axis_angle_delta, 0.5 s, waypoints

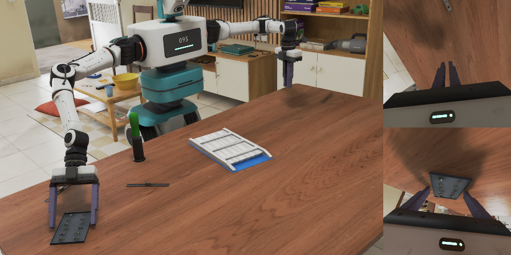R 512 -749 17, 55 -45 -71, 63 78 0, 110. L 389 401 129, 0 0 -100, 99 -17 0, 12. Base. Camera 1553 -1097 722, -73 57 -39, 64 77 -7

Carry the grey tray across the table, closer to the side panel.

right gripper: 10.4
left position: 0.0 0.0 0.0
base: 0.0 0.0 0.0
